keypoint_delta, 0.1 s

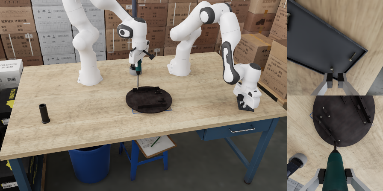R -5 724 1460, 0 100 0, -45 0 -89, 36. L 688 933 1328, 0 100 0, 35 0 -94, 9. Camera 961, 2 56 83, 100 -4 0

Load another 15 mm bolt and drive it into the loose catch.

R500501500495501491504501509 L500500500501500496498500504
